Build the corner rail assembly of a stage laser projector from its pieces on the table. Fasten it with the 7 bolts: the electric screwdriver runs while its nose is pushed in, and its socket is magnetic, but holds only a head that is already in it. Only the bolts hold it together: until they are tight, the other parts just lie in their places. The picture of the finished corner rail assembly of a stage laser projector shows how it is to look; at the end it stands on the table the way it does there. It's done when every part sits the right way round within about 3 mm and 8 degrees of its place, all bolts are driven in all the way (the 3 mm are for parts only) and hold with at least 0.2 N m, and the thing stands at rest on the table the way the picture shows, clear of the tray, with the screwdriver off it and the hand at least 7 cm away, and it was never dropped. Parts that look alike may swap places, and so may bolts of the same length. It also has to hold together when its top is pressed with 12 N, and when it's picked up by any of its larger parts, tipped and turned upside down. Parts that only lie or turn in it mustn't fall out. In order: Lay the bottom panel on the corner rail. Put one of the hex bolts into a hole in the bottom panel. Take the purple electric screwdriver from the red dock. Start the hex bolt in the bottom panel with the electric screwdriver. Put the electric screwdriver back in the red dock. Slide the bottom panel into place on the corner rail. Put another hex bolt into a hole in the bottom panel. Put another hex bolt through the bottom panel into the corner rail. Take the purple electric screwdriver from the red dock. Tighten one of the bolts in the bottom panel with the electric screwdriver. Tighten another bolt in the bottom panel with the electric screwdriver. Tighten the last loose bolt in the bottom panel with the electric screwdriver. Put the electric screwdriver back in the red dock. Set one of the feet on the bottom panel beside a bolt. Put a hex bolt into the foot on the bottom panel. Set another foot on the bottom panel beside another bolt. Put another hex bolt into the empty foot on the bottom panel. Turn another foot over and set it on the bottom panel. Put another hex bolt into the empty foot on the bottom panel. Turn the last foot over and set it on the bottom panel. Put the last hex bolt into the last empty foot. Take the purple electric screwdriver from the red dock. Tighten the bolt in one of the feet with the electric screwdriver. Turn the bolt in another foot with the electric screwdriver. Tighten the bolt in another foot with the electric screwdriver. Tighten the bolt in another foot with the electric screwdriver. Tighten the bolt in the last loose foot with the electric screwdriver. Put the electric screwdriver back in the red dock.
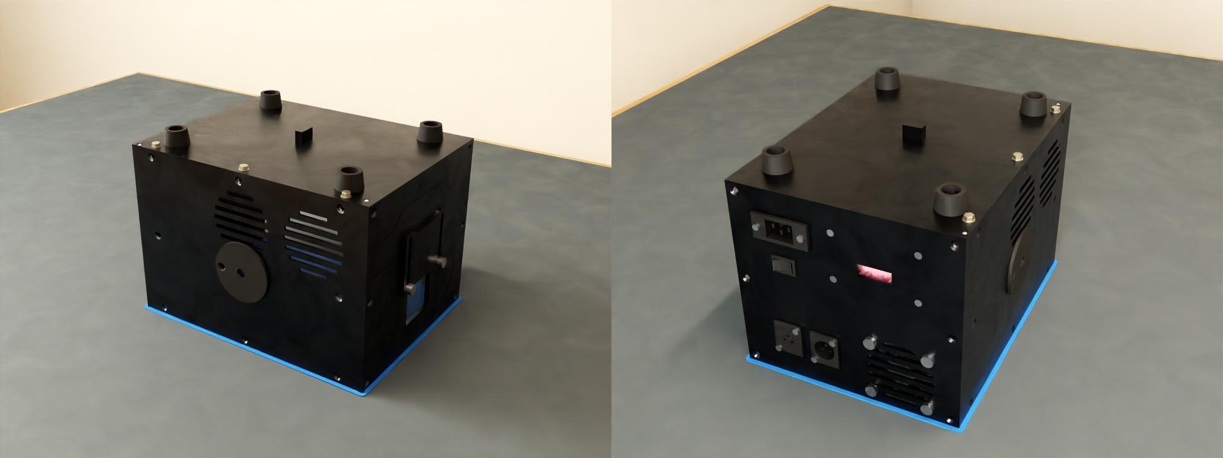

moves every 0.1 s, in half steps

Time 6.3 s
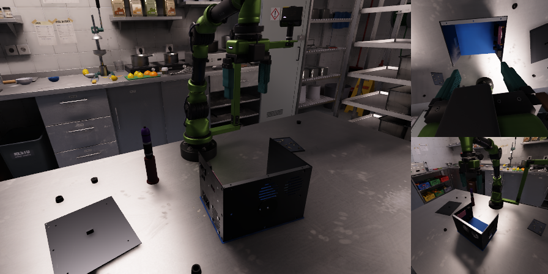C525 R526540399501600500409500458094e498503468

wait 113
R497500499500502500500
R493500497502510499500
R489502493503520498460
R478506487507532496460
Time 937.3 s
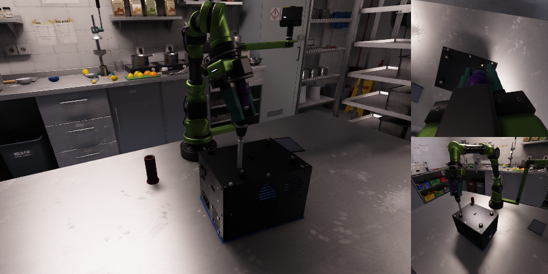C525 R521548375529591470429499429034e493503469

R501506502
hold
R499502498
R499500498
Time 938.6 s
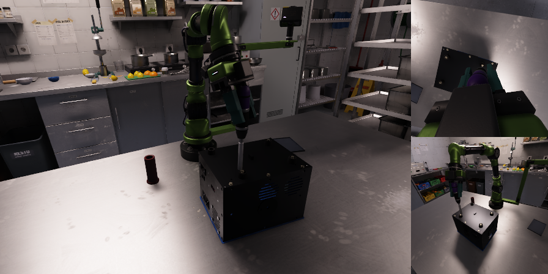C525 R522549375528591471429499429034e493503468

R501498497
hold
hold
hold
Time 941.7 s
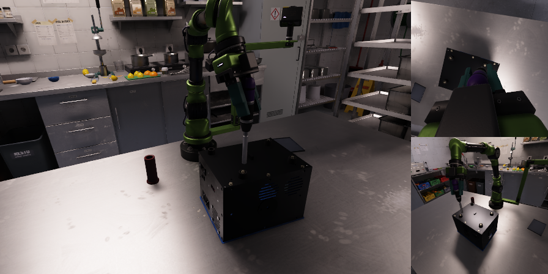C525 R525545376528591470429499429034e493503468

R512498504
hold
R504498502
hold
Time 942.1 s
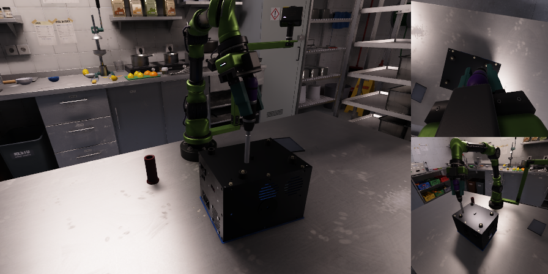C525 R526545377528591470429499429034e493503469

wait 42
R499500498
R498500497
R492502491
R487506482
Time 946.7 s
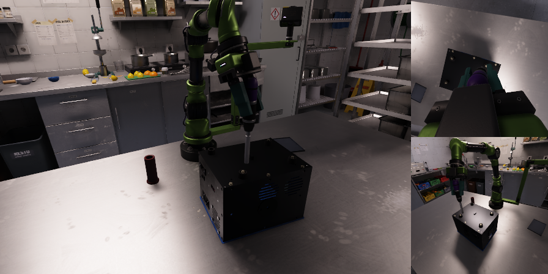C525 R526545376528591470429499429034e493503468

R485510479
R488512484
R493510492
R496506498
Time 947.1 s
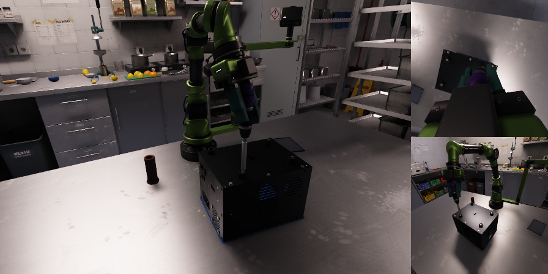C525 R523548372529591471429499429034e493504465

R499502498
R500500500
hold
hold
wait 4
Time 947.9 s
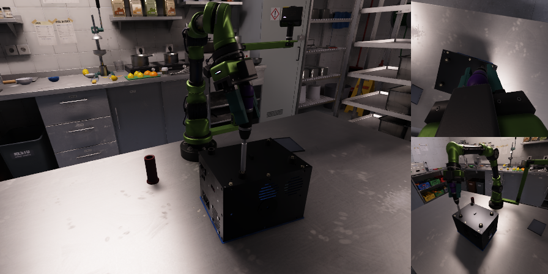C525 R523548372528591471429499429034e493504465

hold
hold
hold
hold
hold
hold
hold
hold
hold
hold
hold
hold
hold
hold
hold
hold
hold
R498498501
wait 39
R502500499
hold
hold
hold
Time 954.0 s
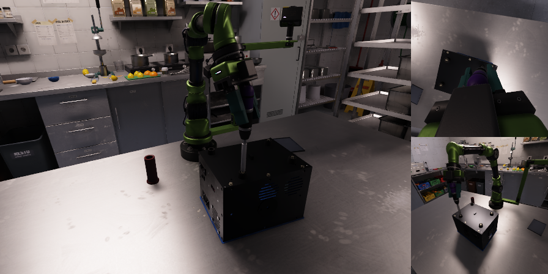C525 R523548372528591471429499429034e493504465

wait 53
R500500500
R498502501
R498502501
hold
hold
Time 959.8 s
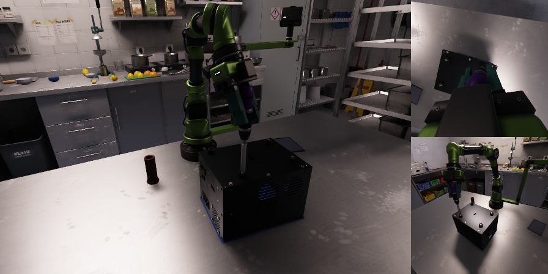C525 R523549372529591470429499429034e493504465

R500502500
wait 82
R500500500
R500498500
R500496500
R500492500500504500500
R499492498500512500500
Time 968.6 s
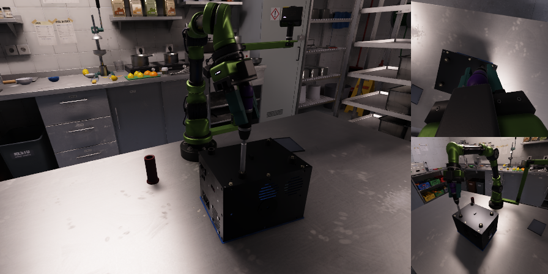C525 R523548372528591470428499430034e493504465

R499494498500518500500
R499496498500516500500
R500498500499510498500
R500498500499506498500
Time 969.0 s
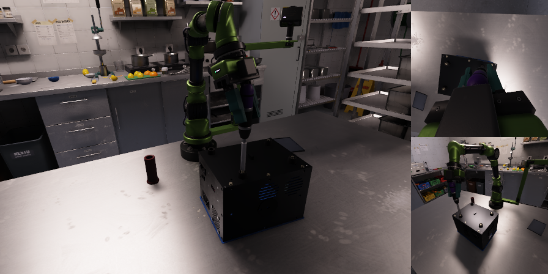C525 R523548372525591468421500438034e494504466

R500498500500502500500
hold
hold
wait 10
R500500500
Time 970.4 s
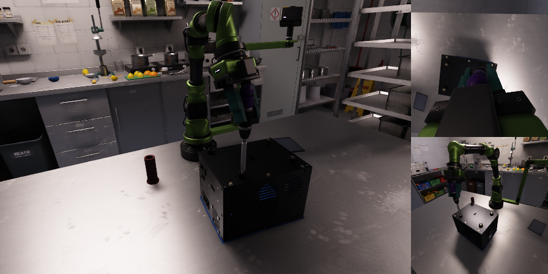C525 R523548372525591467421500439034e494504466

R500502500
hold
hold
hold
hold
hold
hold
hold
hold
hold
hold
hold
hold
hold
hold
hold
R498498501
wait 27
R502498499
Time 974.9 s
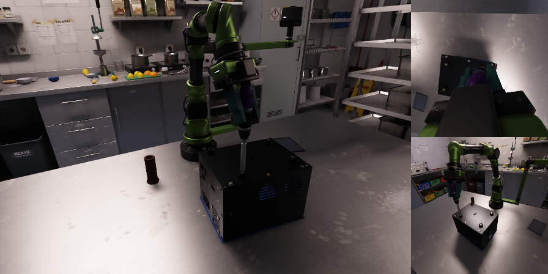C525 R523548372525591467421500439034e494504466

hold
hold
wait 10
R498500501
hold
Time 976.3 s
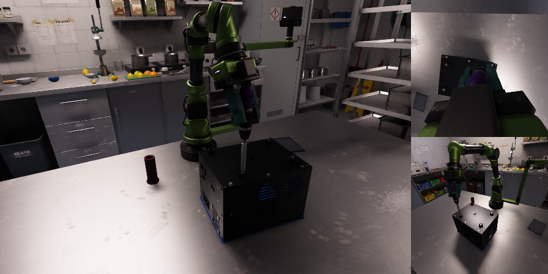C525 R523548372525591467421500439034e494504466

hold
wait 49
R500500500
R500502500
R500502500
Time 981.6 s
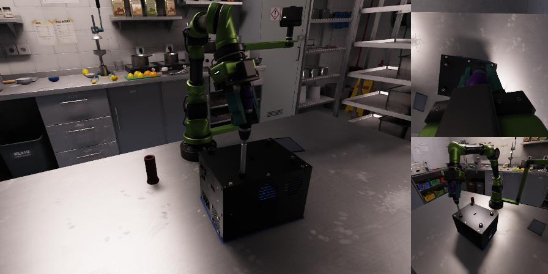C525 R523548372525591467421500439034e494504466

R500502500
hold
hold
hold
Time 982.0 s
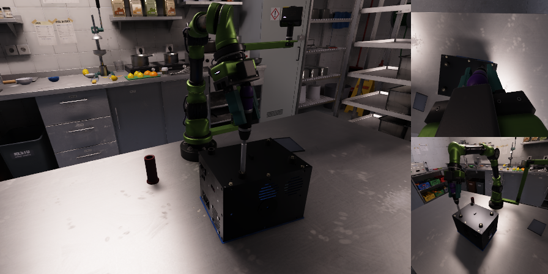C525 R523549372525591467421500439034e494504466

hold
hold
hold
hold
hold
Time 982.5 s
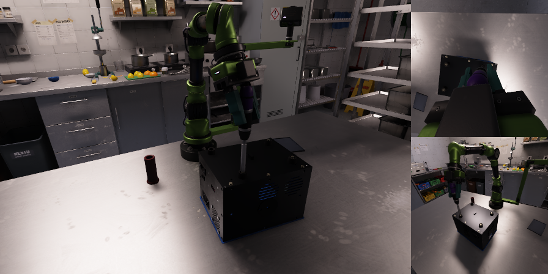C525 R523549372525591468421500439034e494504466

hold
hold
hold
hold
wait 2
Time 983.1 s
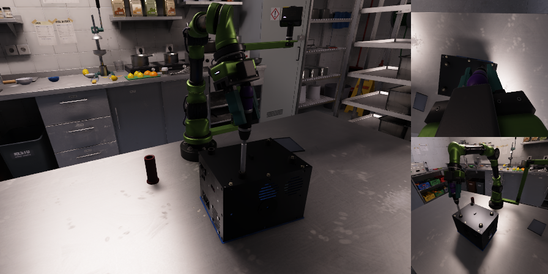C525 R523549372525591468421500439034e494504466

hold
hold
hold
hold
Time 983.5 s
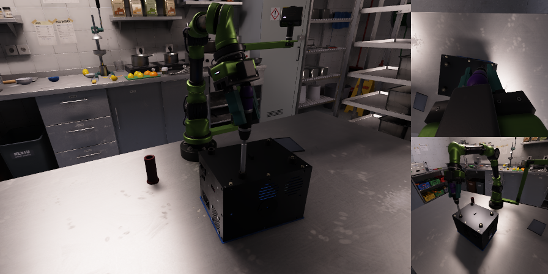C525 R523549372525591467421500439034e494504466

hold
hold
hold
hold
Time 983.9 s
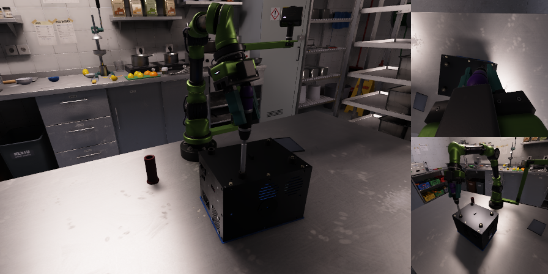C525 R523549372525591467421500439034e494504466

hold
hold
hold
hold
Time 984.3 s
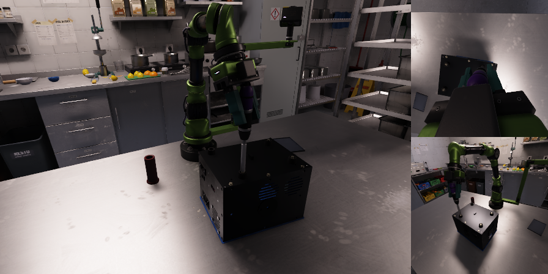C525 R523549372525591467421500439034e494504466

hold
hold
hold
hold
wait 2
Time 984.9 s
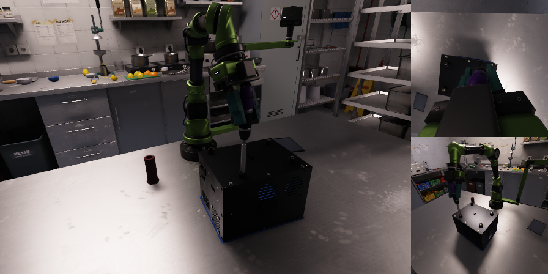C525 R523549372525591467421500439034e494504466

hold
hold
hold
hold
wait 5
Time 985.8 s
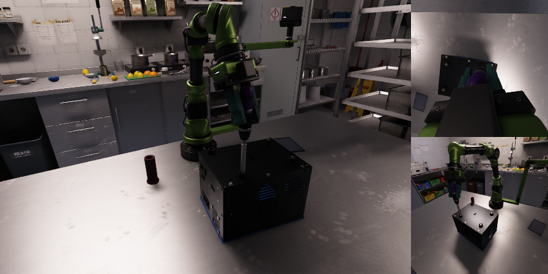C525 R523549372525591467421500439034e494504466

hold
hold
hold
hold
hold
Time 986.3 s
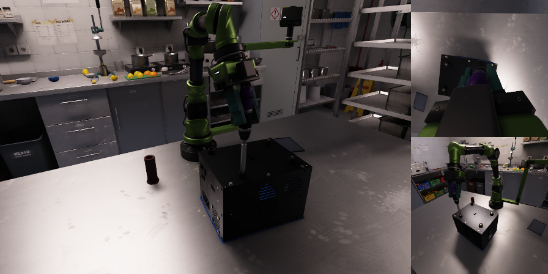C525 R523549372525591468421500439034e494504466

hold
hold
hold
hold
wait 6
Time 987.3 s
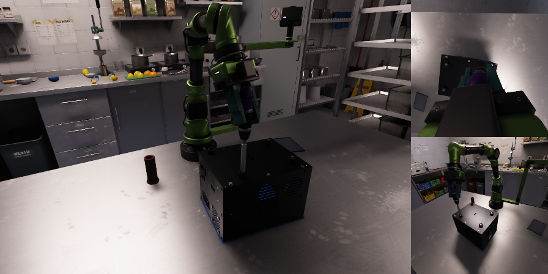C525 R523549372525591468421500439034e494504466

hold
hold
hold
hold
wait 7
